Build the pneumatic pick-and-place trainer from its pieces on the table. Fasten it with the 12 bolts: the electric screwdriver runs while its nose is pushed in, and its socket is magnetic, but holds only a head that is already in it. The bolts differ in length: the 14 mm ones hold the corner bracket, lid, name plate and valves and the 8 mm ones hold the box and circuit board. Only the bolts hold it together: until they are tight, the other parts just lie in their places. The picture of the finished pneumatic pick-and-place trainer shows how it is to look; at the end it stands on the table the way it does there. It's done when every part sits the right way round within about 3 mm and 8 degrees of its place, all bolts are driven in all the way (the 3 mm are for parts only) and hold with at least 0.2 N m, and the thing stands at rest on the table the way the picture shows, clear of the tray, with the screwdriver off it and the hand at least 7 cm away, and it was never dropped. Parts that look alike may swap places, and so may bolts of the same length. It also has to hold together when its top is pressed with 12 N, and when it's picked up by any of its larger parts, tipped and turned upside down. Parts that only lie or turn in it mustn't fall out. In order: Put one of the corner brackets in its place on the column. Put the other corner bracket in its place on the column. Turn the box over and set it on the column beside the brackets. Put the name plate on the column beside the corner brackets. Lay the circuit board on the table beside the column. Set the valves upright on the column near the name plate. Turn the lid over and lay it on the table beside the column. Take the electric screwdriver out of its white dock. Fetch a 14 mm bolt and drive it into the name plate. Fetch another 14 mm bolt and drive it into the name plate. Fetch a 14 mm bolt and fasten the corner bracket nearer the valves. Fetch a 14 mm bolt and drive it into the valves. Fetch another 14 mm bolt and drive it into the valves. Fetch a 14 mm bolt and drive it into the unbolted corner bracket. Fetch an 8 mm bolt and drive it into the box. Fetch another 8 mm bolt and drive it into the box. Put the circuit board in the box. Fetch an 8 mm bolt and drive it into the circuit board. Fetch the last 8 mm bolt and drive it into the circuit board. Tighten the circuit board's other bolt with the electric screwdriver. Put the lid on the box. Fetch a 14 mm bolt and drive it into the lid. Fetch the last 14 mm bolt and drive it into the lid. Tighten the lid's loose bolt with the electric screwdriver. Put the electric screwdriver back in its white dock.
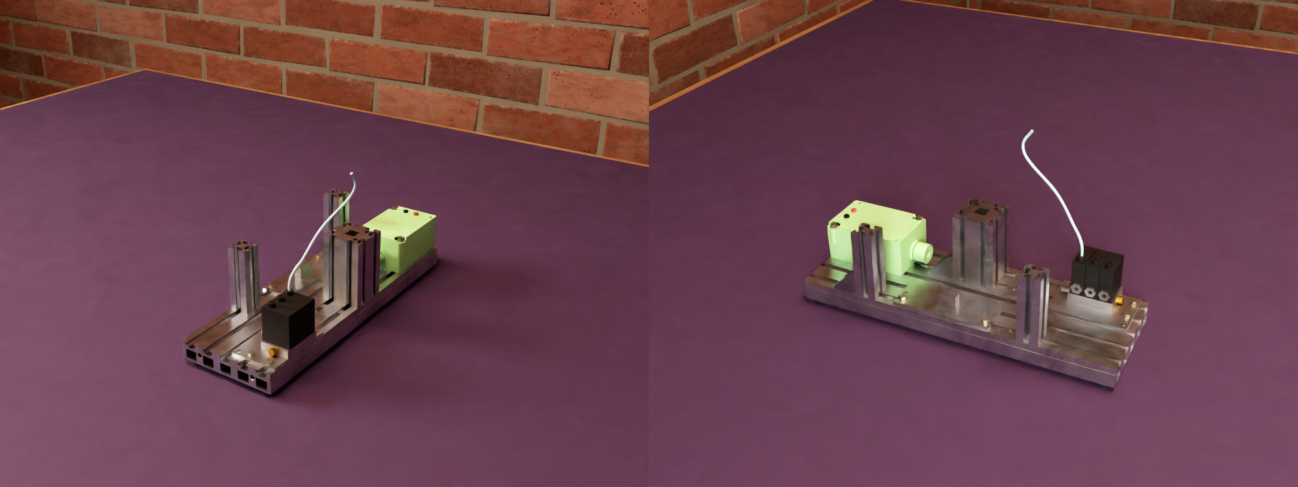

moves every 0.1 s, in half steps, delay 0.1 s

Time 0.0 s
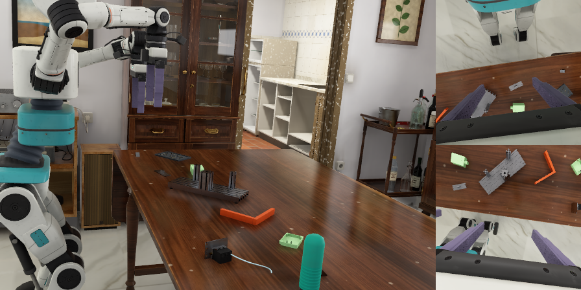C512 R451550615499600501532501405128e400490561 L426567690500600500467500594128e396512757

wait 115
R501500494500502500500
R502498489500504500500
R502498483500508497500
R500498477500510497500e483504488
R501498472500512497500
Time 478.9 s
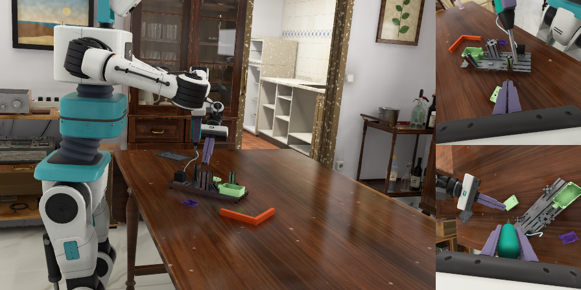C512 R486585664500586551508551414037e482533555 L494616689487571431402499518002e437539754

R521510517515530504500
R514520522510518503500
R507520520504508502500
R502514513
R501506504
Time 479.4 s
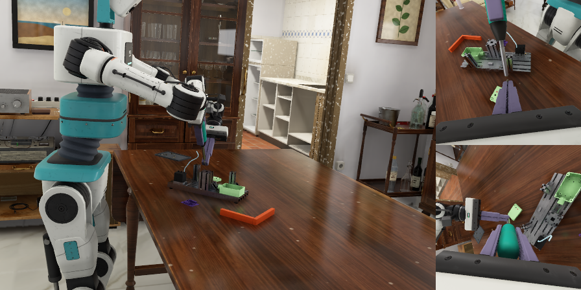C512 R491588669511579560485561422037e480540554 L494616689487571431402499518002e437539754

L500498500
hold
R500498500
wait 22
R499500498
R498500501
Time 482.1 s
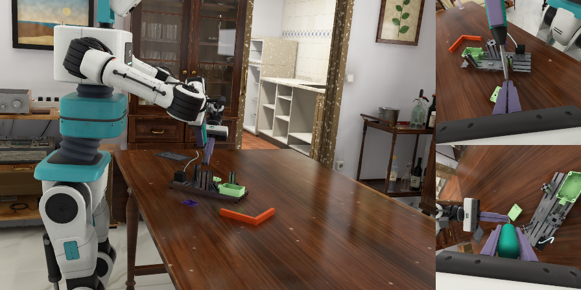C512 R491589669511579560485561422037e480540555 L494616689487571431402499518002e437539754

R498502501
R500502503
hold
R500500503
R500502503
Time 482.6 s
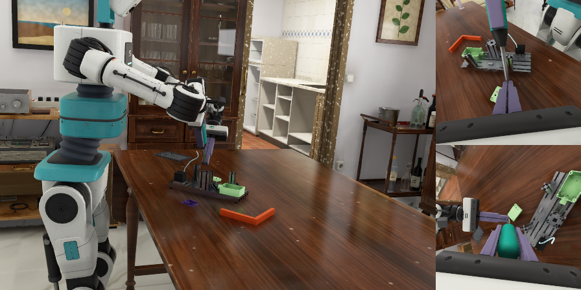C512 R491590670511579560485561422037e480541555 L494616689487571431402499518002e437539754

R500502503499500498500
R498500501499496496500
R498500501500492493500
R501498502498488491500
R503498500499484488500
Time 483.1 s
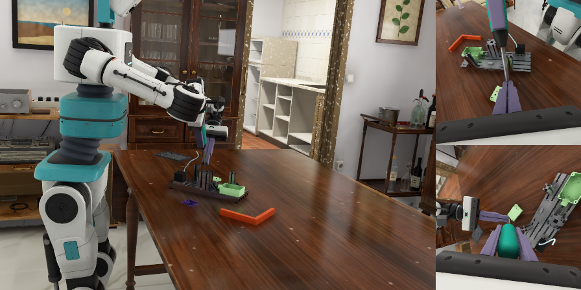C512 R491590670512579560489561421037e480541556 L494616690487571431402499518002e437539754

R503500500499480486500
R502502499497478482500
R500500497497474480500
R499500498496470475500
R498500501495468474500
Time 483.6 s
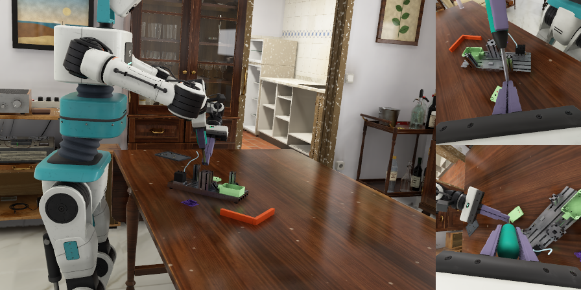C512 R491591670511579560514559420037e481538555 L495616689487571431402499518002e437539754

R500500503494464472500
R501500502494462472500
R501500502495462471500
R500500500495460471500
R500500500494460469500
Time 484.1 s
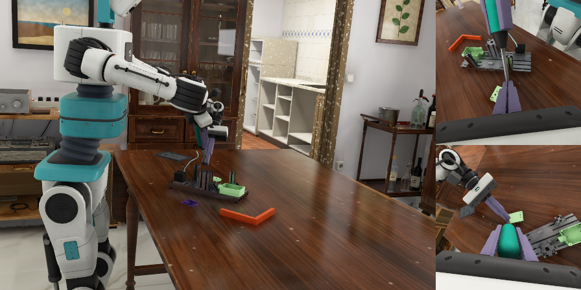C512 R491591670511579560554546430037e482534555 L495616690487572431402499518001e436539754

R500500500495462471500
R500500500497470477500
R500500500499486488500
hold
hold
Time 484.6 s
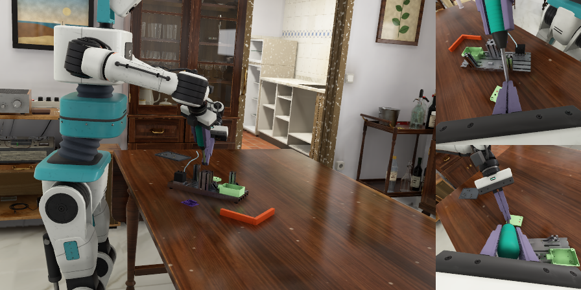C512 R491591670511579560581528449037e483530555 L494616690487572431402499518001e437539754

hold
hold
hold
hold
hold
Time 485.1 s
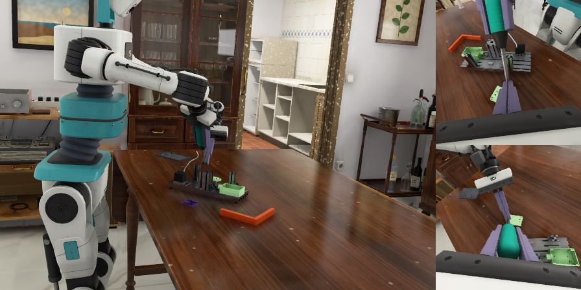C512 R491591670511579560581529448037e483530555 L494616690487572431402499518001e437539754

hold
hold
hold
hold
hold
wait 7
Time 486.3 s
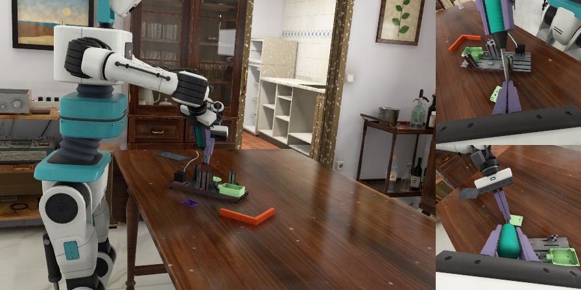C512 R491591670511579560581529448037e483530555 L494616690487571431402499518002e437539754

hold
hold
hold
hold
hold
L499500498500500500514
L499500498500500500508
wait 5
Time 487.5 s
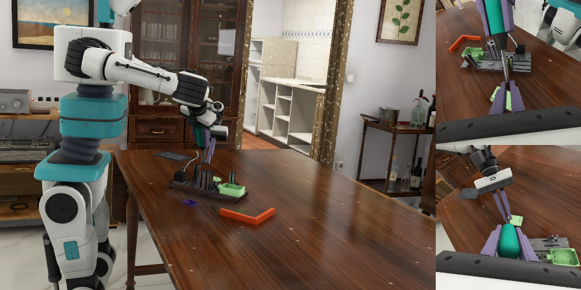C512 R491591670511579560581529448037e483530555 L494616689487571431402499518010e437539754

R499492496 L502496506
R497484490 L502488513501500502503
R487478482493498500500 L500480533507500500500
R475474481484494502500 L494474548515500496513
R459480483471490502500 L482474566528500494500
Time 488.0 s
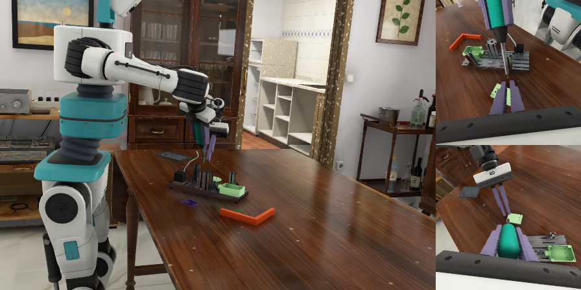C512 R489587667509582556581526448037e483526555 L494612696488575435402499518023e434535756

R446488486460488503500 L472476582540500493510
R438490487450484503500 L468474590547500492500
R434488485447482503500 L466474594550500492510
R441494485452486504500 L469472594548500491500
R452504486460488503500 L469472591547500492506
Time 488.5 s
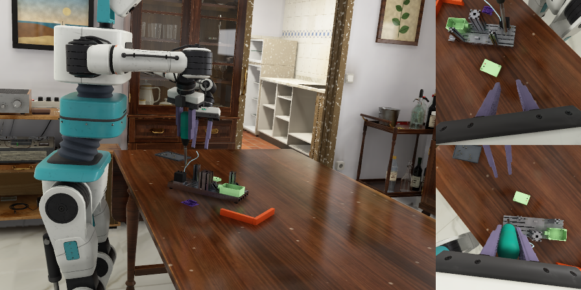C512 R474585664502598520587508452037e485514574 L487606717494595468401500517043e423525763

R467520490471490502500 L472476579541500494500
R479536496484496502500 L477480565532500496500
R490538497494498502500 L484486545523500497500
R498526501 L491490527514502499500
R502514499 L495494514507502500500
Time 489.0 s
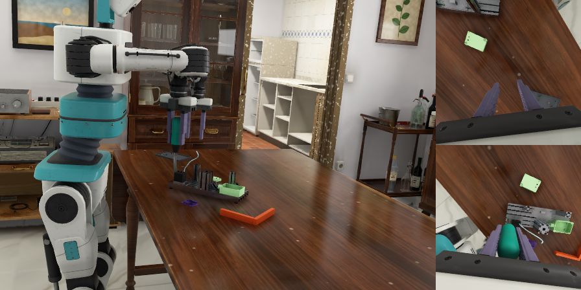C512 R468592662499600501590501457037e483513588 L481600735500600498401500517049e413520766

R500504500 L498498504503500500505
hold
hold
hold
hold
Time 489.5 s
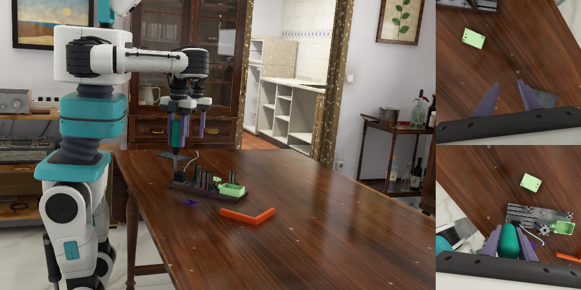C512 R468594662499600501590501457037e483515588 L480600736500600501401500517054e413520766

L499500498500500500497
hold
hold
hold
hold
hold
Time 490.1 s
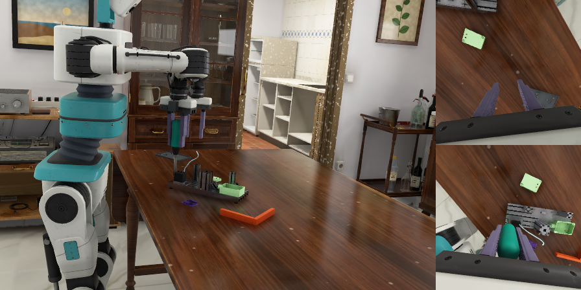C512 R468594662499600501590501457037e483514588 L480600736500600501401500517051e413520766

hold
hold
hold
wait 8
R500500500
R500506500
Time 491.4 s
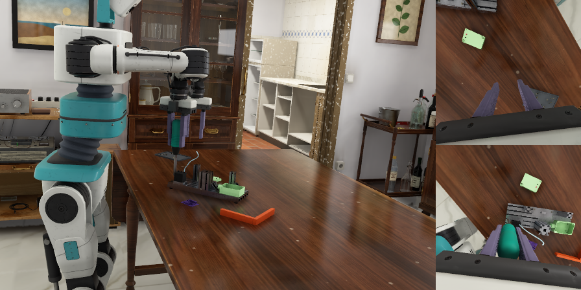C512 R468594662499600501590501457037e483515588 L480600736500600501401500517051e413520766

R500510500
R500508500
R500506500
R500506500
hold
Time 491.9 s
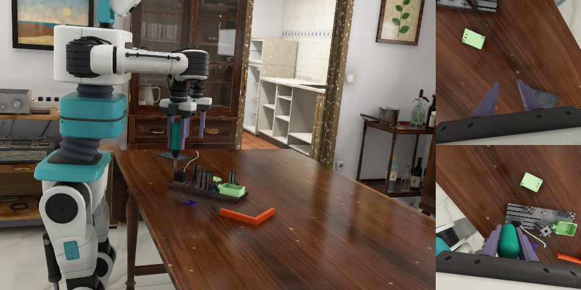C512 R468597662499600501590501457037e483516589 L480600736500600501401500517051e413520766

hold
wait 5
R500502500
R499506498
R499508498
R499510498
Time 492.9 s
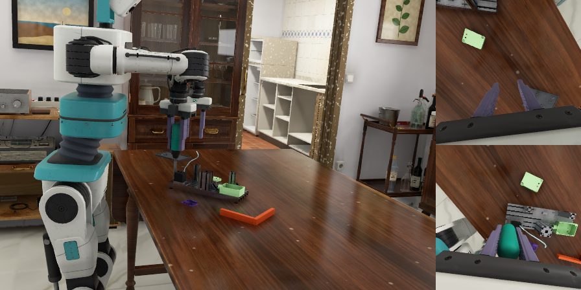C512 R468597662499600501590501457037e483516589 L480599736500600501401500517051e413520766

R500508500
hold
R497506500
R499506498
R499506498500500500500
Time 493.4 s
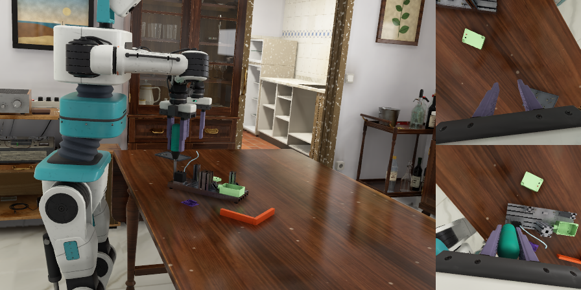C512 R468598662500600501590501457037e483517589 L480600736500600501401500517051e413520766

R500506497
L501500502
R502506499
hold
R501506502
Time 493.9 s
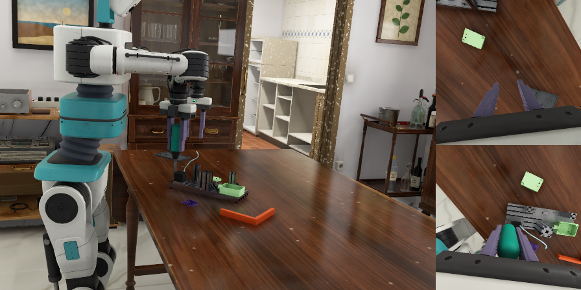C512 R468598662499600501590501457037e483517589 L480600736500600501401500517051e413520766

hold
hold
R498506501
R497506500
hold
